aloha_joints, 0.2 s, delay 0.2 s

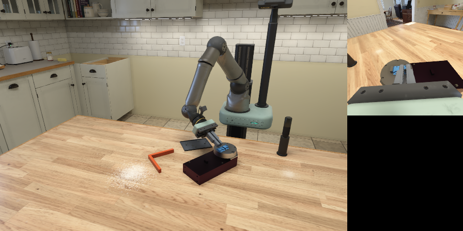R joints 24 42 1 107 85 63 35, 614 -30 101, 51 75 -41, 83 -56 0, 6. Torso joints 431. Base. Camera 1518 95 608, -87 -32 -38, -34 94 -2
[0.423, 0.725, 0.022, 1.868, 1.483, 1.101, 0.605, 0.05, 0.431, 0.000, 0.000, 0.000]

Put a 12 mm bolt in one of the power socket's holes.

[0.421, 0.730, 0.025, 1.864, 1.486, 1.098, 0.602, 0.00, 0.431, 0.000, 0.000, 0.000]
